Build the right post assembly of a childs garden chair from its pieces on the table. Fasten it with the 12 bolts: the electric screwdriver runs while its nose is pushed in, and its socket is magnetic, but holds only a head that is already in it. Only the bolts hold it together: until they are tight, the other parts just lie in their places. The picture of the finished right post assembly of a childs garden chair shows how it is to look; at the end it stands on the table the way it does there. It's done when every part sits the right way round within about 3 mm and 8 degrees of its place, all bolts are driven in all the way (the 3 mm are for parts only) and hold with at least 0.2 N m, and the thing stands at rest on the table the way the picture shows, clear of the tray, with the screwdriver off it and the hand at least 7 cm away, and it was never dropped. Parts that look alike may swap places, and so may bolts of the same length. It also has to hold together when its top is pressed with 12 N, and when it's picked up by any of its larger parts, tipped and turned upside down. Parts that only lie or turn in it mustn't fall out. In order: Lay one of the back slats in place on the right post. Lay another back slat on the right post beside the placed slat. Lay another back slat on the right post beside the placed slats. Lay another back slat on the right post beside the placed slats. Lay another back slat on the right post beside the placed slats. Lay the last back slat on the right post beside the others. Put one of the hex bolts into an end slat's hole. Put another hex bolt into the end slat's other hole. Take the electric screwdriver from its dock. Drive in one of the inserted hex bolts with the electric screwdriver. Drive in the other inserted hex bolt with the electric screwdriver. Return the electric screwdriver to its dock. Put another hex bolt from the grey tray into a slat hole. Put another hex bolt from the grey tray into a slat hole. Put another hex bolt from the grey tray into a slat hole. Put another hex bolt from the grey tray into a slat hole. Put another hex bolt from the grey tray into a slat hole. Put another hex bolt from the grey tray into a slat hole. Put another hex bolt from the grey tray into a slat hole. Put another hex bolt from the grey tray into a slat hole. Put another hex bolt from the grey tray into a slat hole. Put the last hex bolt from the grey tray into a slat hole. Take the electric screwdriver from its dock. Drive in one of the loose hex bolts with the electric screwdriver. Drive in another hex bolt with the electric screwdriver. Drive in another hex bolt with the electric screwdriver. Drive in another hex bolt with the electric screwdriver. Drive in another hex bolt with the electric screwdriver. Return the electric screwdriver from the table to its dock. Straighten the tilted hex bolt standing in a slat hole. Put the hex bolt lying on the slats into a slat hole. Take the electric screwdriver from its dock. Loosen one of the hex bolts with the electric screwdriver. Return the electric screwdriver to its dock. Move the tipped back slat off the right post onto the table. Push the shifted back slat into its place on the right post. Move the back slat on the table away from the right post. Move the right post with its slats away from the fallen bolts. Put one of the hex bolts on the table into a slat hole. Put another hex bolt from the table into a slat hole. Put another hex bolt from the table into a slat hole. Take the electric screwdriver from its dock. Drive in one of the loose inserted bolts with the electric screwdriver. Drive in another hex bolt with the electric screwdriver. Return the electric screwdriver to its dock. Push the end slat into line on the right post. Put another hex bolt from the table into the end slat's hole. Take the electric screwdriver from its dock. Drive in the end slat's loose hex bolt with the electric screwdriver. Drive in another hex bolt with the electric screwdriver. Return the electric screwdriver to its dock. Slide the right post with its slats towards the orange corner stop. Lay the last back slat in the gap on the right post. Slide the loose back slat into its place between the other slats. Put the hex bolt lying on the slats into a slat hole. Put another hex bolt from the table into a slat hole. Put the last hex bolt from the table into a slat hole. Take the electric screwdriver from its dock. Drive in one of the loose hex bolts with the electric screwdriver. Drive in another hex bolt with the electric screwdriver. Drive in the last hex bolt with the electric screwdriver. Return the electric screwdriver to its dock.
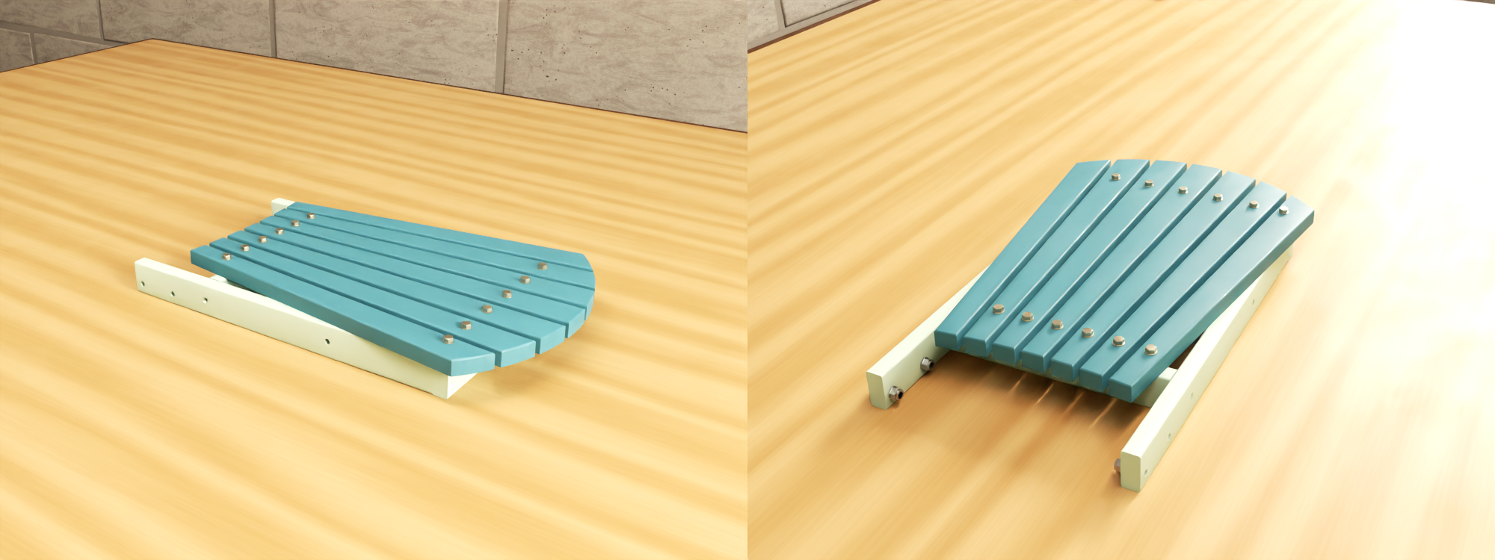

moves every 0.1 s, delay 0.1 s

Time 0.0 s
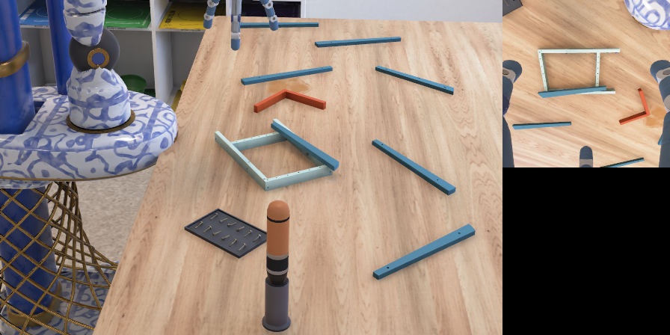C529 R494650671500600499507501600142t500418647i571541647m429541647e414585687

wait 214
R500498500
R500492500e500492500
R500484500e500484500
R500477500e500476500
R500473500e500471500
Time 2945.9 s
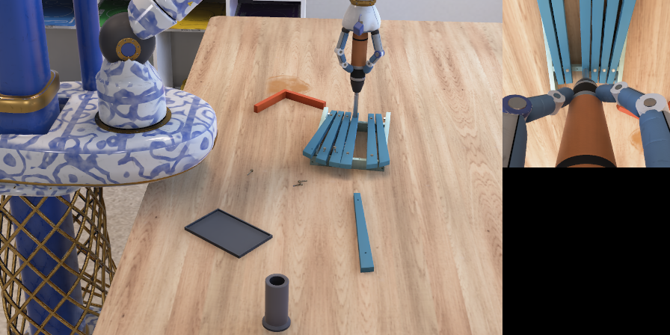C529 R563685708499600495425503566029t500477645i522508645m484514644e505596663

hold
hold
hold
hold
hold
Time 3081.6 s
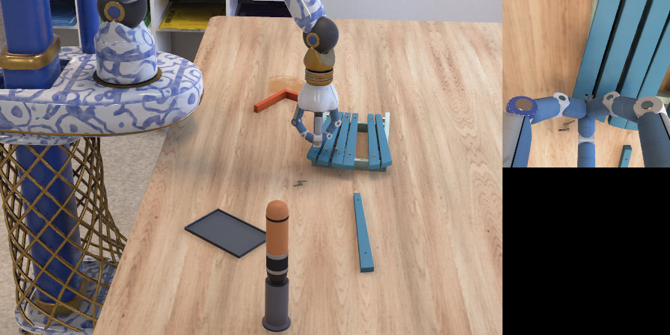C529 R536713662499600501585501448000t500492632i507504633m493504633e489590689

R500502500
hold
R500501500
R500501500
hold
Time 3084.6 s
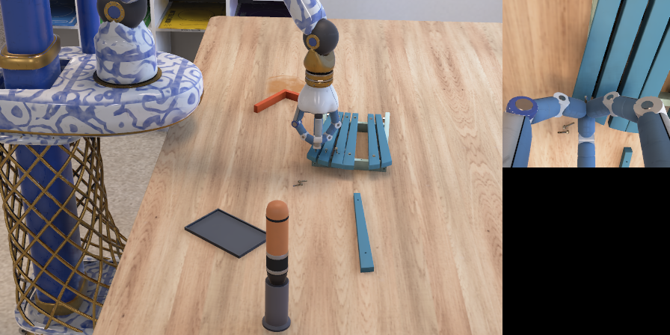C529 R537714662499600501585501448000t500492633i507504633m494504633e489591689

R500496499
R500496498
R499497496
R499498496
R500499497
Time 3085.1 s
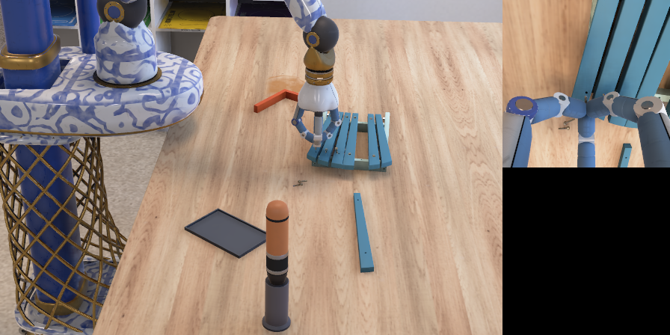C529 R536712661499600501585501448000t500492633i507504633m494504633e488590689

hold
hold
hold
hold
hold
hold
hold
hold
hold
hold
hold
hold
Rm508495493
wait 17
R500500501
R500501503
R500502505
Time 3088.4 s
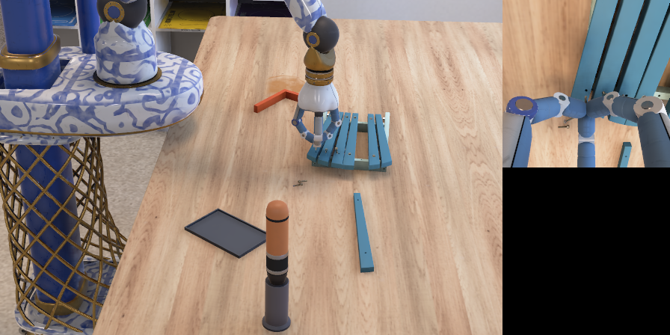C529 R536712661499600501585501448000t500492633i507504633m494504633e489590689

R500502504
R500502502
R500502500
R500502500
R500502500
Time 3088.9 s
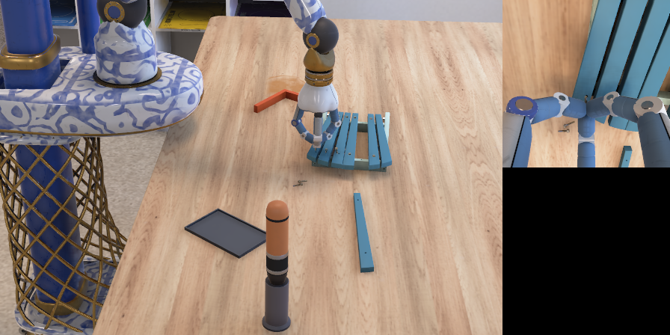C529 R536713662499600501585501448000t500492633i507504633m494504633e489590689

hold
R500501500
R500501500
R500501500
R500500500
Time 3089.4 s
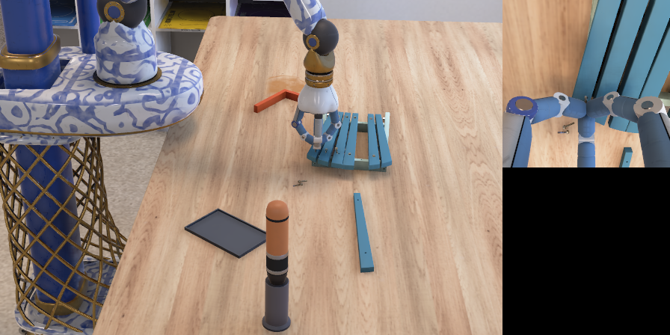C529 R537714662500600501585501448000t500492633i507504633m494504633e489591689

hold
hold
hold
hold
hold
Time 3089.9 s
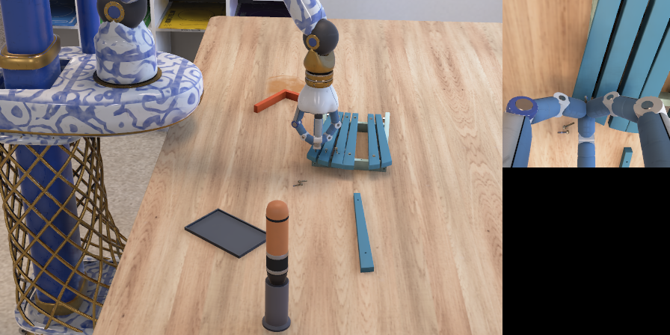C529 R537714662499600501585501448000t500492633i507504633m494504633e489591689

hold
hold
hold
hold
hold
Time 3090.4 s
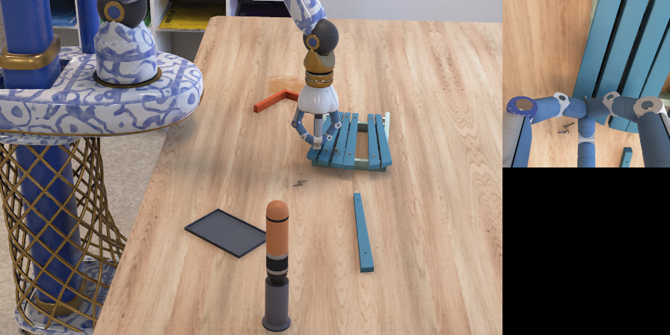C529 R537714662499600501585501448000t500492633i507504633m494504633e489591689

hold
hold
hold
hold
hold
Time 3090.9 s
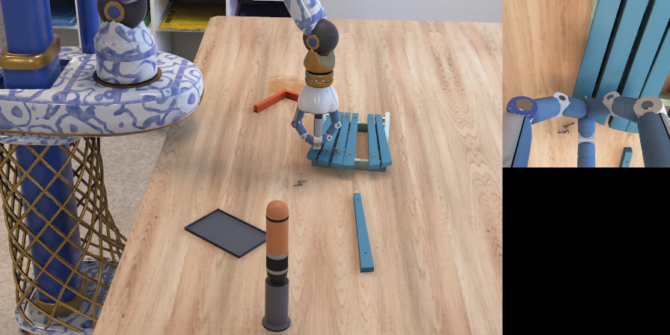C529 R537714662499600501585501448000t500492633i507504633m494504633e489591689

hold
hold
hold
hold
hold
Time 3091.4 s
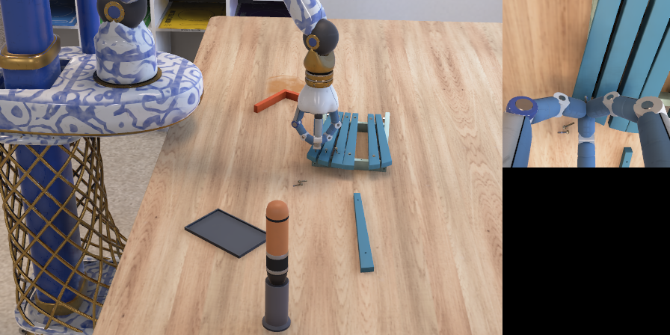C529 R537714662499600501585501448000t500492633i507504633m494504633e489591689

R500499500
R500497500
R500496500t501506496
R499495499t501506496
R499496497t501506496
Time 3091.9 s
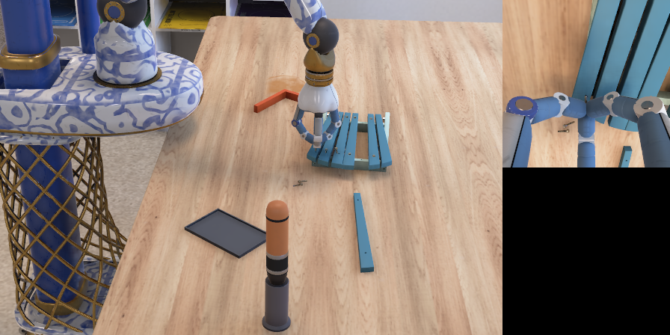C529 R537713662499600501585501448000t500492633i507504633m494504633e489590689

R500498495t501506496
R500499496t501506496
Rt501506496
Rt501506496
Rt501506496
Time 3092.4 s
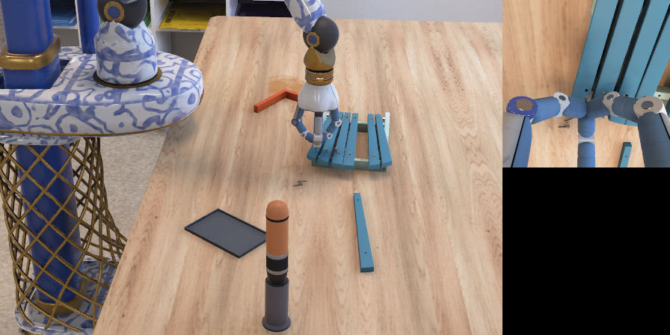C529 R536712661499600501585501448000t500492633i507504633m494504633e488590689

Rt501506496
Rt501506496
Rt501506496
Rt501506496
Rt501506496
Rt501506496
Rt501506496
Rt501506496
Rt501506496
Rt501506496
Rt501506496
Rt501506496
Rt501506496
Rt501506496
Rt501506496m508496494
R500500501t501506496
R501501502498500500500t501506496
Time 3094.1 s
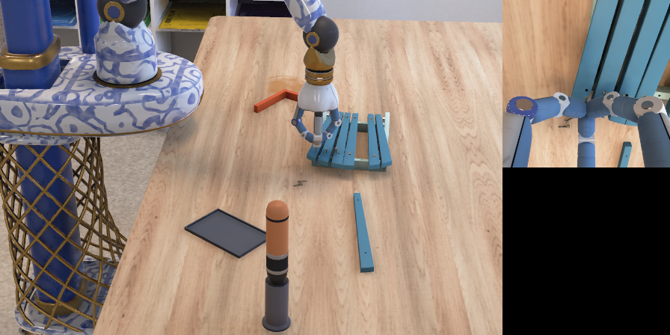C529 R536712661499600501585501448000t500492633i507504633m494504633e488590689

R501502504496500500500t501506496
R501502505496500500500t501506496
R500502503i493496495
R500503501
hold
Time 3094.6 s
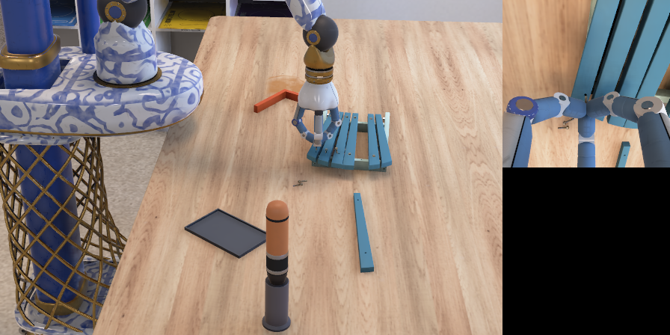C529 R537713662500600496585498448000t500492633i507504633m494504633e489590692

R500502500t501505496
Rt501505496
R500501500
R500501500
hold
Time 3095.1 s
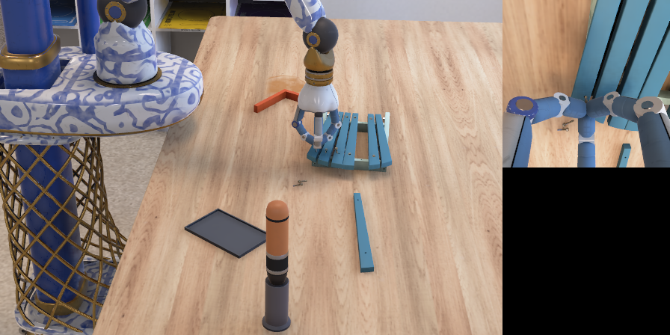C529 R537714662500600496585498448000t500492633i507504633m494504633e490590692

R500501500
R500501500
R500501500
hold
hold
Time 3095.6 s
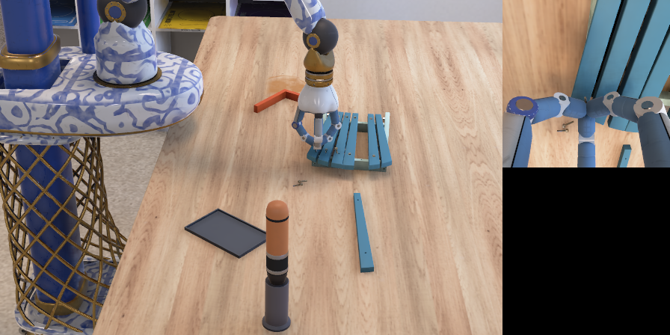C529 R537715662500600496585498448000t500492633i507504633m494504633e490591692

hold
hold
hold
hold
R500501500
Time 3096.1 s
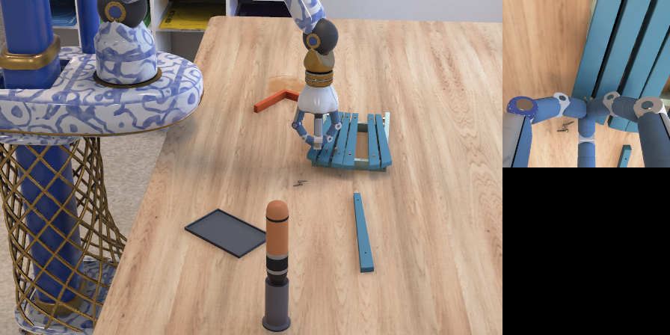C529 R537715662500600496585498448000t500492633i507504633m494504633e490591692

R500502500t501505496
R500503500t501505496
R500503500
R500503500
R500502500
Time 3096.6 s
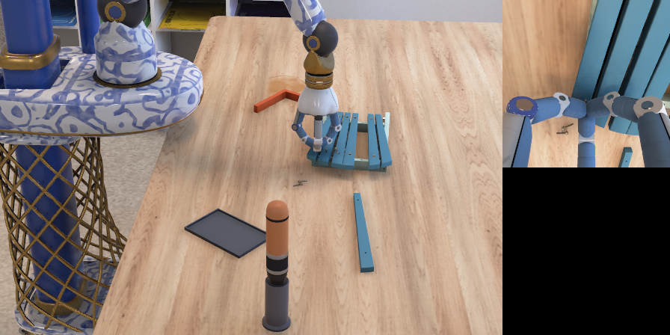C529 R537716662500600496585498448000t500492633i507504633m494504633e491591691

R500502500
R500502500
hold
R500500500
hold
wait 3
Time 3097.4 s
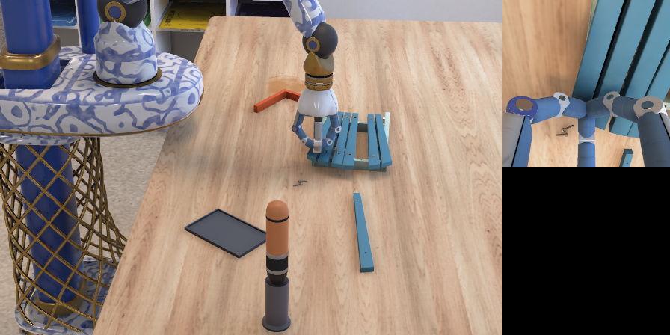C529 R537717662500600496585498448000t500492632i507504633m494504633e491592691

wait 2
Rt501505497i494497496m506496495
Rt500502499i497499498m503498498
Rt500499500i501500500m499500500
Ri501501500m499501500
Rt500498500i502501500m498501500
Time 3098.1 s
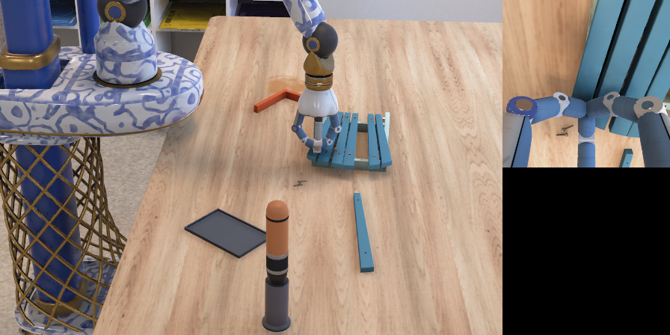C529 R537717662500600496585498448001t500491633i508504633m493504633e491592691

Rt500496500i503502500m496502500
Ri503502500
hold
hold
R500498500
R500496500m500500499
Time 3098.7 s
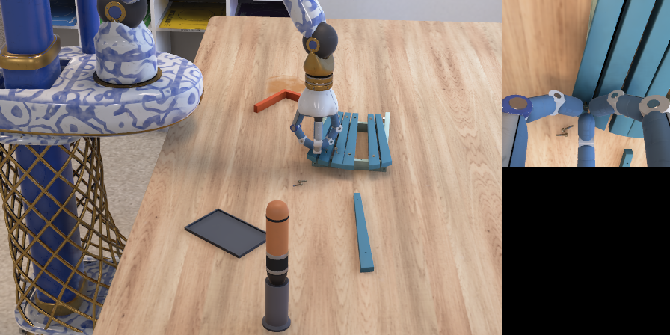C529 R537717662500600496585498448009t500487633i511506633m489506633e491592691

R500492500
R500489500
R499492500
hold
R500499499
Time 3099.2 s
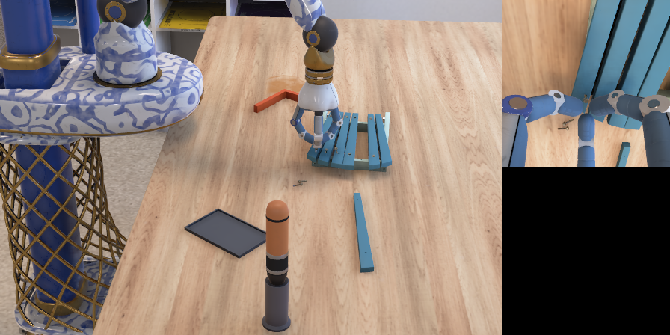C529 R537713662500600496585498448009t500487633i511506633m490506632e489590692

hold
hold
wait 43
R500499500
R500494500
R500488500
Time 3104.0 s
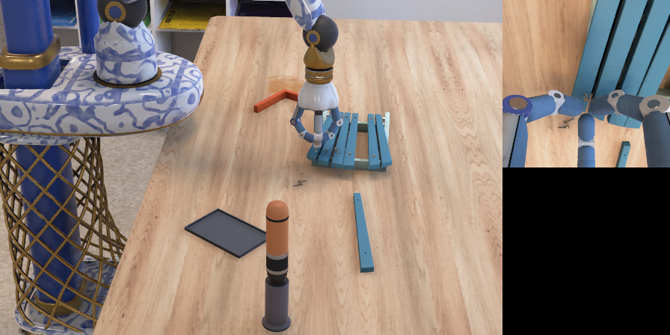C529 R537712662500600496585498448009t500487633i511506633m489506632e489589692

R500481501
R500478501
R500478500
R500480500
R500483500
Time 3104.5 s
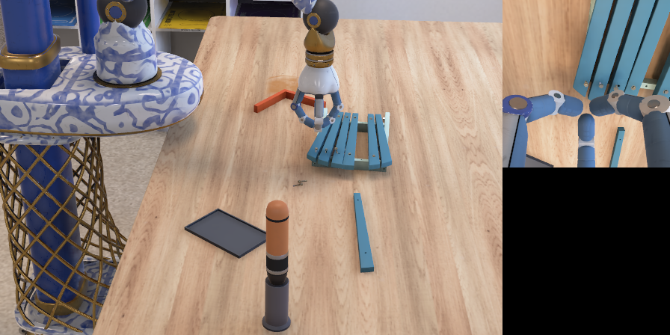C529 R537702662500600496585498448009t500487633i511506633m489506632e484584694

R500486500
R500492500
hold
hold
hold
hold
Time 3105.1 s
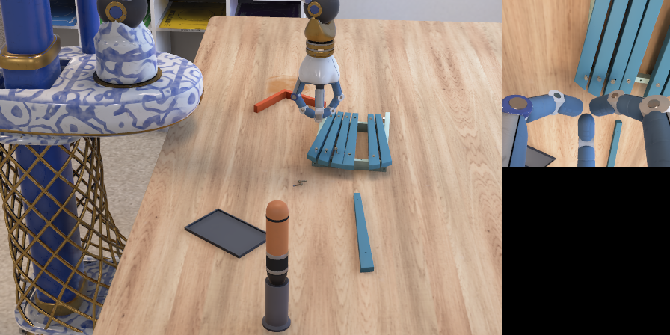C529 R537698662500600496585498448009t500487633i511506633m489506632e482582694

hold
Rt500499501i501501501m498501501
Rt500487510i511507510m488507510
Rt500463517i532519517m467519517
Rt500447513i548527513m453527514
Rt500449504i545526504m455526505
Rt500467498i530517498m471516498
Rt500483497i516509496m484509496
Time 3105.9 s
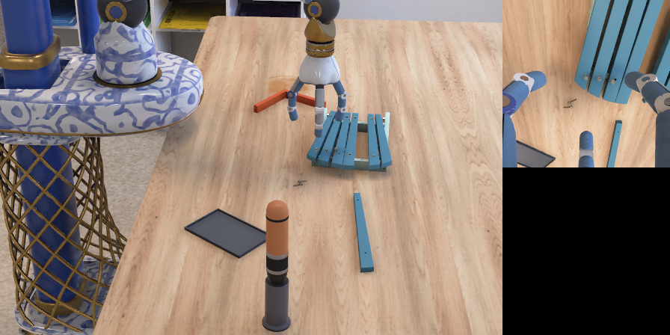C529 R537698662500600496585498448125t500429649i561535650m439535650e482583694

hold
hold
hold
hold
hold
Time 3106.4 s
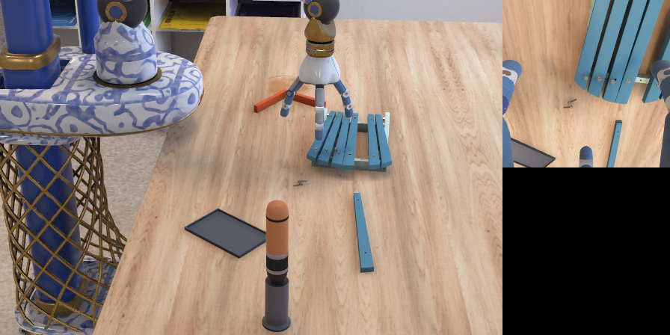C529 R537698662500600496585498448142t500418647i571541646m429541647e482583694

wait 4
B500499500
B502492500
B505480500
B509467500
B512456500
B514447501
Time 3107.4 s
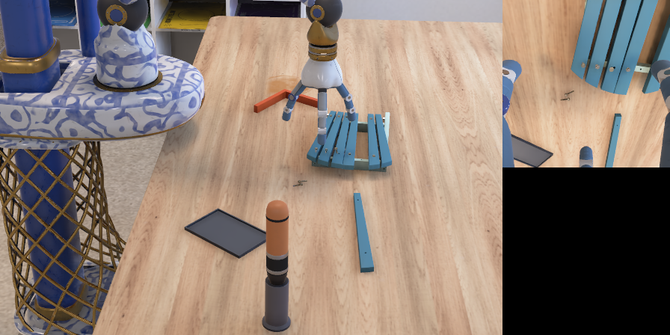C529 R538698655500600496585498448142t500418647i571541646m429541647e483583687

B515441501
B516438500
B516438500
B515442500
B513450501
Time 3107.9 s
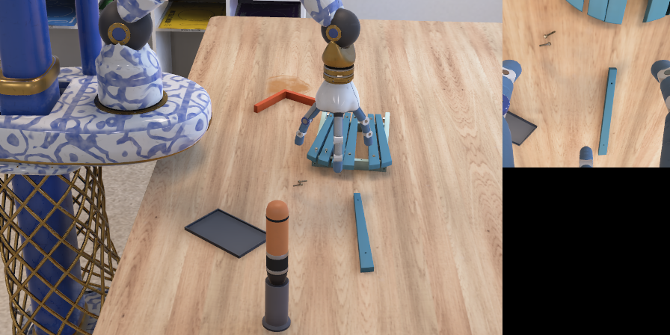C529 R544698624500600496585498448142t500418647i571541646m429541647e489583656

B510460500
B507472500
B504485500
hold
hold
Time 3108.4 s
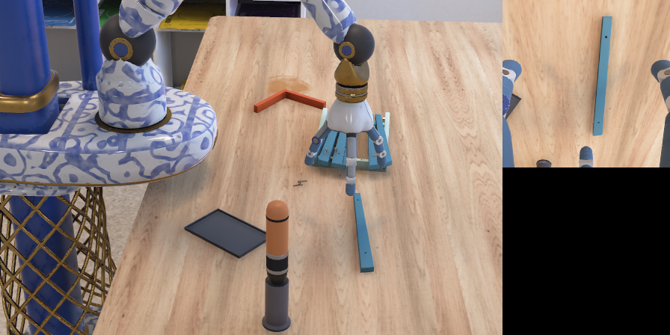C529 R547698605500600497585498448142t500418647i571541646m429541647e492583638

hold
hold
hold
hold
hold
hold
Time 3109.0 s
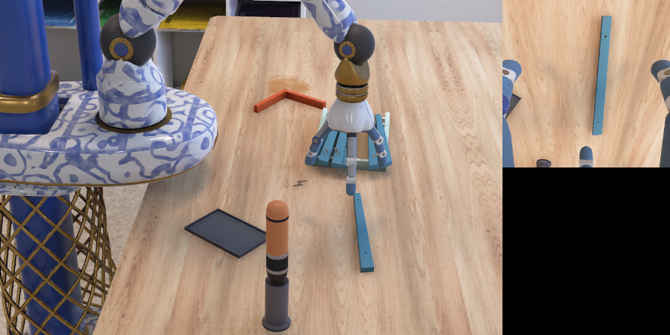C529 R547698606500600496585498448142t500418647i571541646m429541647e493583638

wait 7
R500498500500499500500t500503500i497498500m503499500
R498491497500494500500t500505500i495497500m505498500
R497482494500488500500t500507500i493496500m506496500
R495472491501482501500t500510500m508495500
R495465490501477501500t500510500i494497500m505497500
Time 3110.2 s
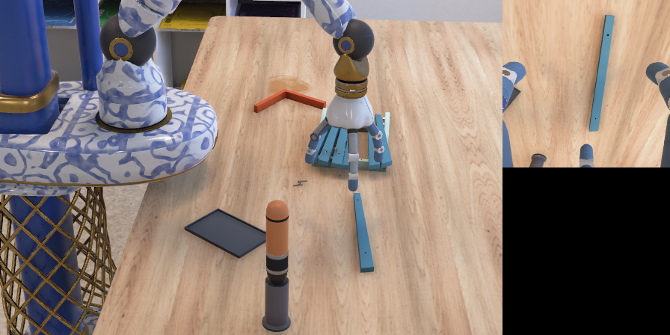C529 R547693604500600496591498459134t500424647i565537647m435537647e488579636

R493459487501473501500t500508500i491495500m508496500
R492455485500470502500t500506500i490494500m509495500
R492453483500468502500t500505500i490494500m510494500
R491454481501467502500t500506500i490494500m509494500
R487461474501467501500t500506500i490494500m510494500
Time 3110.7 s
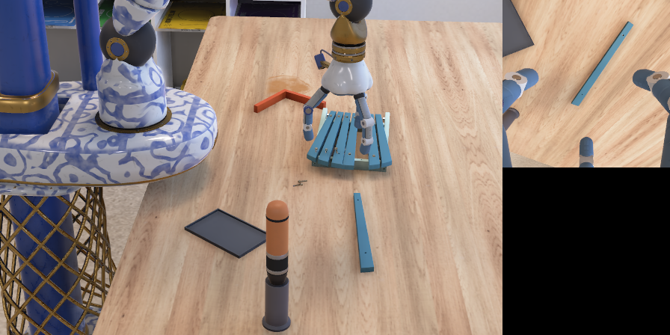C529 R544670597500600497599500510106t500437647i552530647m448530647e477573633

R483470466501467501500t500507500i496498500m509495500
R479482459501467501500t500507500i496498500m504498500
R476492455501467501500t500508500i496498500m503498500
R476498453500467501500t500499500i499499500m501499500
R476499453500467501500t500503499i491494499m510494498
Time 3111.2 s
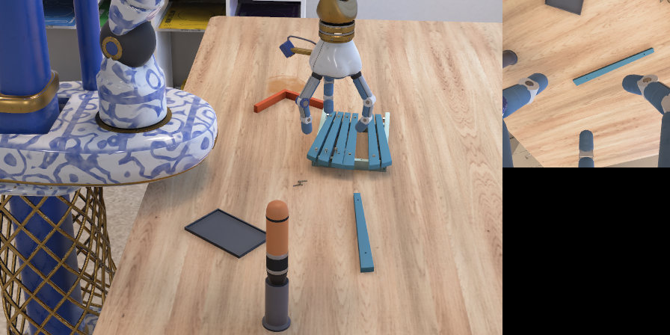C529 R535659579500600499580501560087t500447647i544526647m457525647e472572626

R476500453500467501500t500513498i479488496m521488495
R477500453500468500500t500525495i469482490m530483490
R476501454500472500500t500501500i506504501m492505501
R477501456500478500500
R478502459500487500500m480512505
